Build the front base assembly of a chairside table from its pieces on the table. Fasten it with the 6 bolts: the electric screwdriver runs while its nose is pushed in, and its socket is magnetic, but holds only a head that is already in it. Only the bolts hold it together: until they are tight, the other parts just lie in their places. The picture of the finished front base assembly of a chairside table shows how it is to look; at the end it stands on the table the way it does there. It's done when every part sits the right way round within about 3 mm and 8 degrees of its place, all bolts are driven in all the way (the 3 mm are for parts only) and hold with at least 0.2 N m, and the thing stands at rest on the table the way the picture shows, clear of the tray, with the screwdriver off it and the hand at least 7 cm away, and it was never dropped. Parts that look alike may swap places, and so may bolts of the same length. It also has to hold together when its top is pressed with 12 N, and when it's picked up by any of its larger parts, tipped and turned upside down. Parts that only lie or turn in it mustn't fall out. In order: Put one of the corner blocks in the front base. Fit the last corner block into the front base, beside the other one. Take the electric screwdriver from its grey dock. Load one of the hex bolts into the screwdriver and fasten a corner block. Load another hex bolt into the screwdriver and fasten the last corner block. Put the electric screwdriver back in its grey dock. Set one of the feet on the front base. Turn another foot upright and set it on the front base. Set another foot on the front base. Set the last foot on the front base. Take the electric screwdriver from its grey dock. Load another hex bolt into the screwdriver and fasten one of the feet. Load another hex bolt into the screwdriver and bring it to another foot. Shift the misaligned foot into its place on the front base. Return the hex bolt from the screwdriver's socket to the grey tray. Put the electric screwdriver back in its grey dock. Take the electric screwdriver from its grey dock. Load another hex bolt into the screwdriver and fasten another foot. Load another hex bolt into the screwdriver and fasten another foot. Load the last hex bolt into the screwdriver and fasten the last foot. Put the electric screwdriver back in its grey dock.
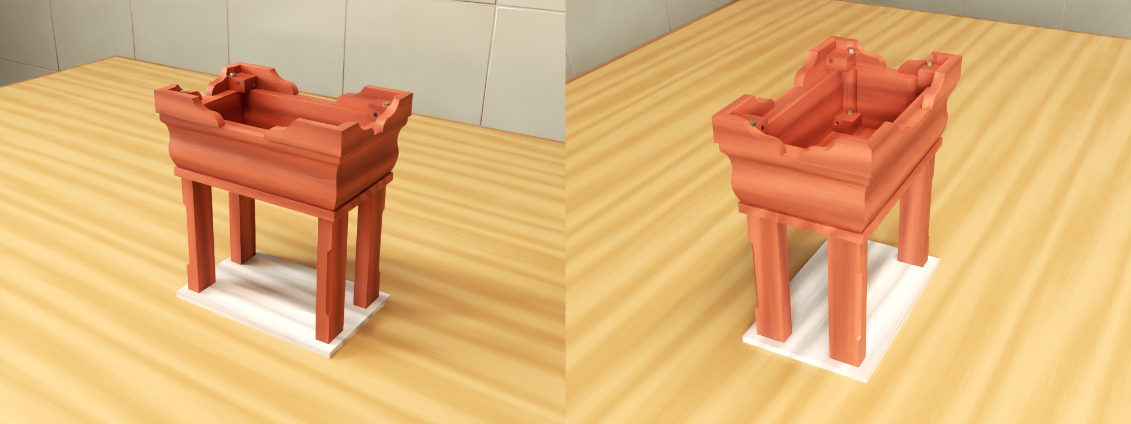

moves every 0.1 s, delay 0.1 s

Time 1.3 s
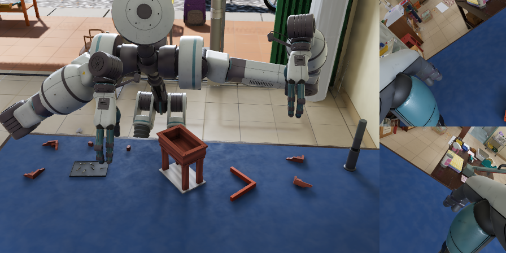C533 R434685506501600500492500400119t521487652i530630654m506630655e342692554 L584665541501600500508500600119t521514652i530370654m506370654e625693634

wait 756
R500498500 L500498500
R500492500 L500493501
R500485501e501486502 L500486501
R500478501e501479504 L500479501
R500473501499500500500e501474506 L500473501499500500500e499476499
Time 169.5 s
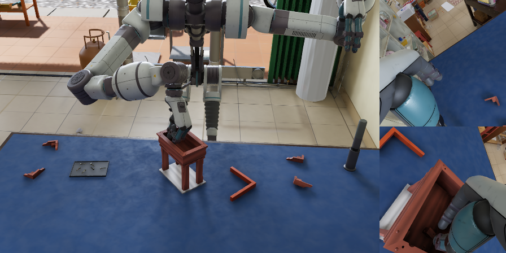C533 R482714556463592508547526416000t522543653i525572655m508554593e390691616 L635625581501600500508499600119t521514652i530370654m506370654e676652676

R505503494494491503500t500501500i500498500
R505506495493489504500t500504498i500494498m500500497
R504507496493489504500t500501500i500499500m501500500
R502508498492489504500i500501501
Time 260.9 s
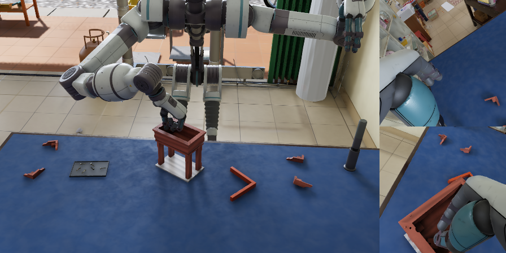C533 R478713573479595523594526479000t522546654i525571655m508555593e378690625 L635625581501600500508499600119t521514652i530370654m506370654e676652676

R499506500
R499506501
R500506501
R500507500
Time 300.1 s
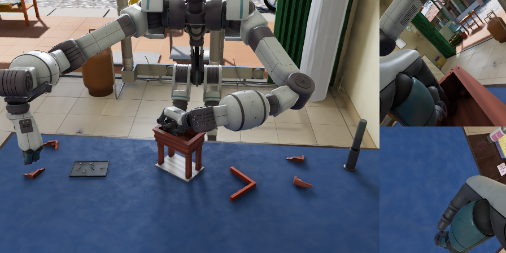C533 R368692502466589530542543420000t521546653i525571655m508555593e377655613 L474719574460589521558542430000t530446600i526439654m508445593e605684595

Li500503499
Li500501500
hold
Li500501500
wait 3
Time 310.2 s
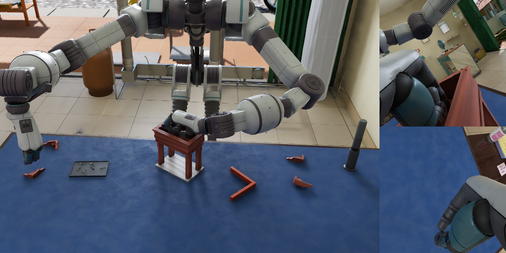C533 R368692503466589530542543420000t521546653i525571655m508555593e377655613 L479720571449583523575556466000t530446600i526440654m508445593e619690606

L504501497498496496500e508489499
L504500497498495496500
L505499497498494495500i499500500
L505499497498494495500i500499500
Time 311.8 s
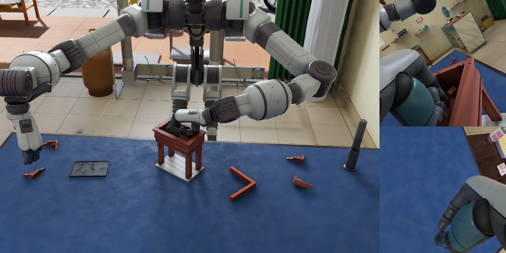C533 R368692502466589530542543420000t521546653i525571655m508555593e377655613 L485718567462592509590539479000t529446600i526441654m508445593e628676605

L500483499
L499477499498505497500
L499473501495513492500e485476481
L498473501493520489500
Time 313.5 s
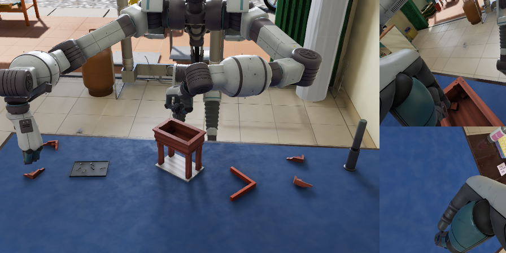C533 R368692502466589530542543420000t521546653i525571655m508555593e377655613 L487695566495600506567508426000t529446600i526441653m508445593e604654586

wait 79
L500501500
L495505502500499505500
L490511505501498512500e510518507
L486516507503497519500
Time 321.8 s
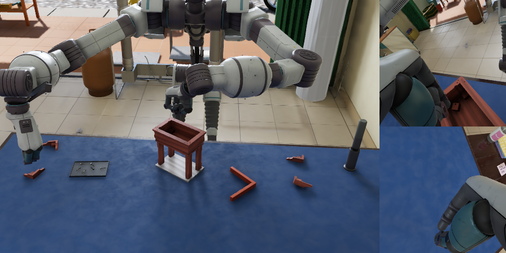C533 R368692503466589530542543420000t521546653i525571655m508555593e377655613 L484697568488599506567513427000t529446600i526441653m508445593e606658587

L486517507503496525500
L485521508503495528500
L485523507502493528500e519553528
L486524506502494523500
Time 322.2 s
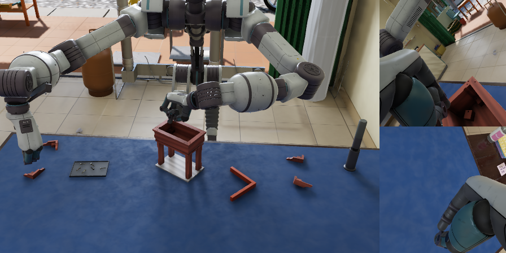C533 R368692502466589530542543420000t521546653i525571655m508555593e377655613 L477705571454588509562539432000t529446600i526441653m508445593e613677596

L489525504501495517500
L492526503500497511500
L495524501
L496519500
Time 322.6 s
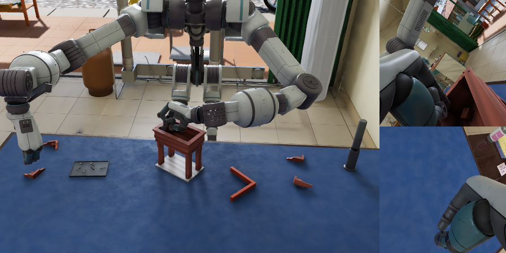C533 R368692502466589530542543420000t521546653i525571655m508555593e377655613 L472714572440579507558550435000t529446600i526441653m508445593e614690603

L497514501e497504501
L498508501
L499503500
Li499498501
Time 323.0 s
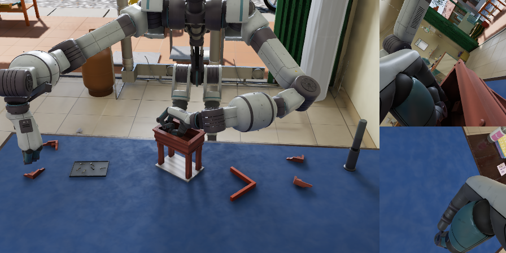C533 R368692502466589530542543420000t521546653i525571655m508555593e377655613 L472718572439579507557550435000t529446600i526441653m508445593e613692603

hold
hold
Li500499500
hold
hold
Li499498501
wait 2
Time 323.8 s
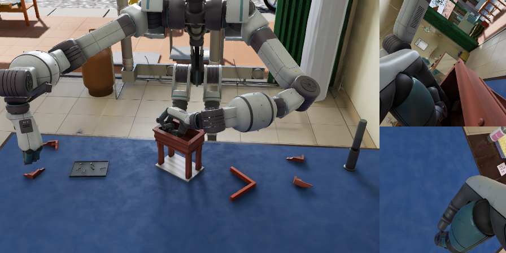C533 R368692502466589530542543420000t521546653i525571655m508555593e377655613 L472718572440579507558550435000t529446600i526441654m508445593e613692603

hold
Li500499500
Li499500500
Li499498501
hold
Li500499500
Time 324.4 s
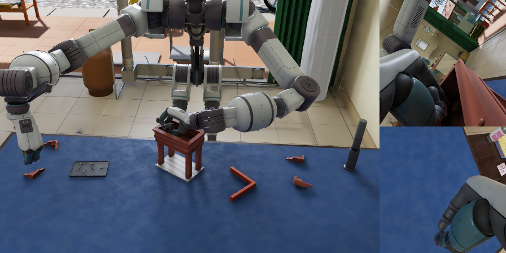C533 R368692502466589530542543420000t521546653i525571655m508555593e377655613 L472718572440579507558550435000t530445600i526440654m508445593e613692603

hold
hold
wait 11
L501501499
L501502498
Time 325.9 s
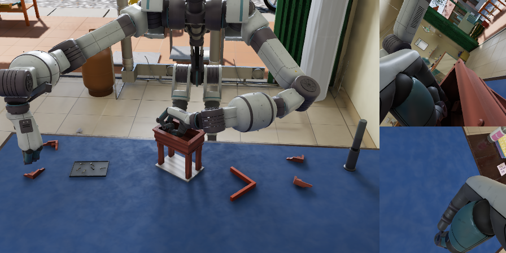C533 R368692502466589530542543420000t521546653i525571655m508555593e377655613 L472718572440579507558550435000t529445600i526442653m508445593e613692603

L501503498
L500503499
hold
L500501501501500500500
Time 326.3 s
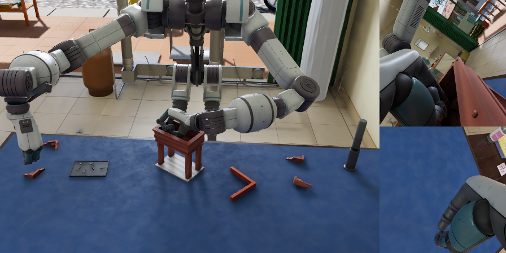C533 R368692502466589530542543420000t521546653i525571655m508555593e377655613 L472719572440579507558550435000t529445600i526442653m508445593e613692603

L501500501
L502500502502501499500
L503500502502502498500
L503501502502502497500
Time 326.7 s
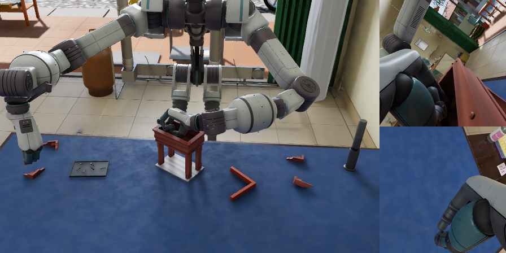C533 R368692502466589530542543420000t521546653i525571655m508555593e377655613 L473720573441580510557550435000t529445600i526442653m508445593e613692603

L503501502502502497500
L503500501502501498500
L503500500502501498500
L504500498501501498500
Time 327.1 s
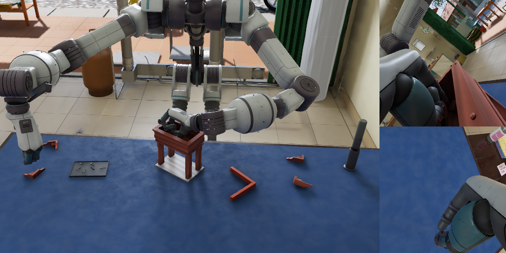C533 R368692502466589530542543420000t521546653i525571655m508555593e377655613 L474720573444582513558550436000t529445600i526442653m508445593e613691602

L505500498501502497500
L505500498501502496500
L504500498501502496500
L504500498501502497500
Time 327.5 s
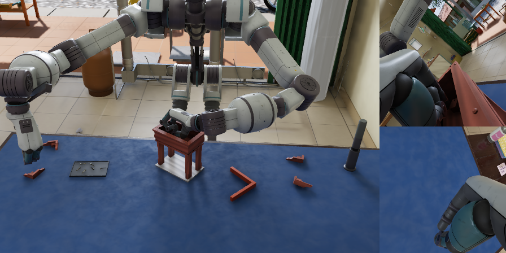C533 R368692502466589530542543420000t521546653i525571655m508555593e377655613 L476720572448584515559548435000t529445600i526442653m508445593e612689601

L505500498501502497500
L504500498
hold
hold
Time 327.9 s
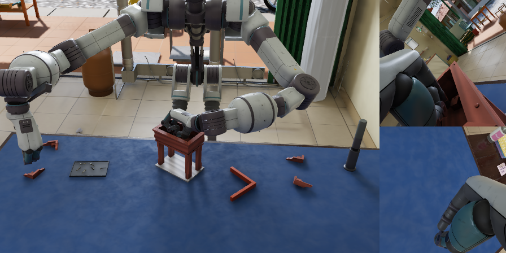C533 R368692502466589530542543420000t521546653i525571655m508555593e377655613 L478720572450585517559547434000t529445600i526442653m508445593e612688600

hold
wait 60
L499499501502501499500e498496496
L496496504505503498500
L495495507508505496500
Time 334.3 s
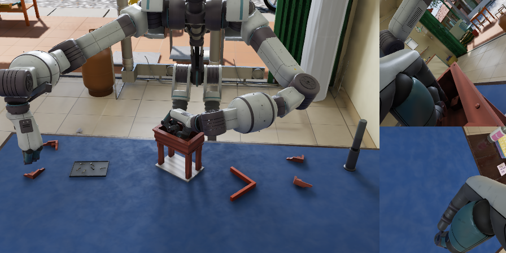C533 R368692503466589530542543420000t521546653i525571655m508555593e377655613 L477719572452585520558549435000t529445600i526442653m508445593e610687599

L496498510511506495500
L500501510511506495500
L503504509509505496500
L504505505506504497500
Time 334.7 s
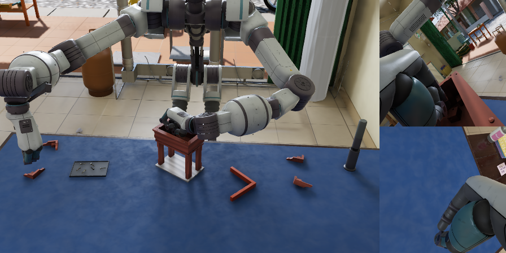C533 R368692502466589530542543420000t521546653i525571655m508555593e377655613 L477719577459584535557554438000t529445600i526442653m508445593e605688596

L502504502
L501502500
L502502500499500499500
L503501498498500498500
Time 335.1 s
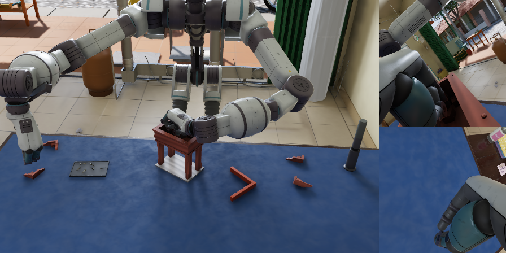C533 R368692502466589530542543420000t521546653i525571655m508555593e377655613 L478720577461584538556554438000t529445600i526442653m508445593e604688596

L504500497498499498500
L504499496497498498500e506492500
L504500496497497498500
L504499496497496498500
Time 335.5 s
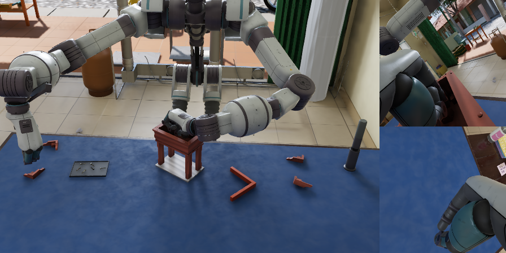C533 R368692502466589530542543420000t521546653i525571655m508555593e377655613 L480720576463587534559550437000t529445600i526442653m508445593e606685596

L504501496497497498500
L504499496497497499500
L503499496498497498500
L503499496498497497500
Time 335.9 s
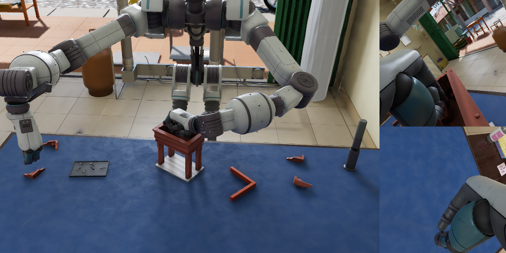C533 R368692502466589530542543420000t521546653i525571655m508555593e377655613 L481721574464589529564546438000t529445600i526442653m508445593e609684597

L502499496498497497500
L502499495498497497500
L502500495499497497500
L502500496499497498500
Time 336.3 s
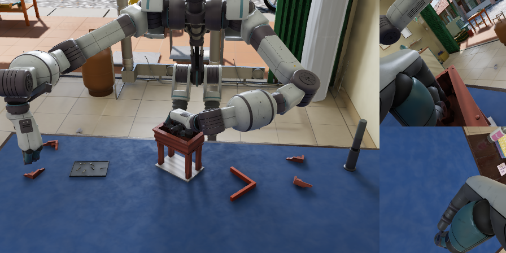C533 R368692502466589530542543420000t521546653i525571655m508555593e377655613 L482720572467591525568542440000t529445600i526442653m508445593e610681596

L503500497498497498500
L503500497498497498500e507492500
L502499497498496498500
L502500498
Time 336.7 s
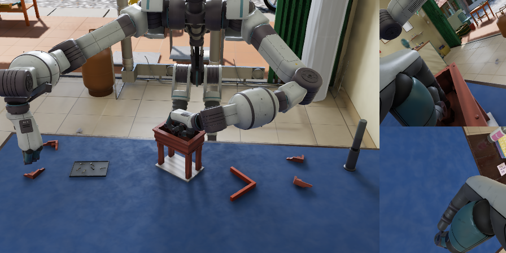C533 R368692502466589530542543420000t521546653i525571655m508555593e377655613 L483720571468592522572538442000t529445600i526442653m508445593e612679596

L501499499499498499500
L500499500
L499497501
L498492501
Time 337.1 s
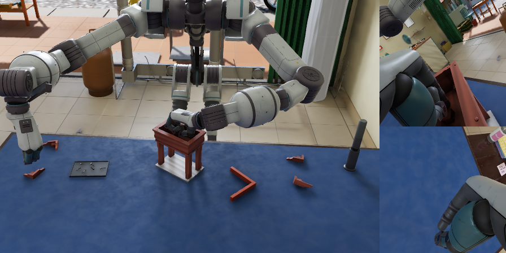C533 R368692502466589530542543420000t521546653i525571655m508555593e377655613 L483720570468593520573537443000t529445600i526442653m508445593e613678596

L499482501
L500472500498502497500
L500466498494506492500e492468485
L500464496491509488500
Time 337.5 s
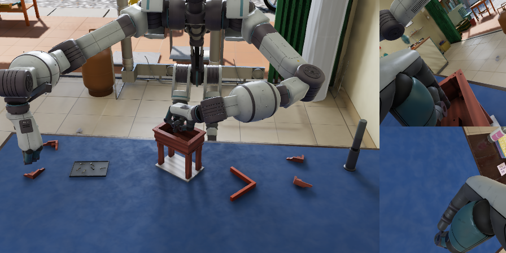C533 R368692502466589530542543420000t521546653i525571655m508555593e377655613 L484710570473595518573532439000t529445600i526442653m508445593e612672594

L503465494490510485500
L505469493491509486500
L507473493493508489500e486466488
L506481495495505493500
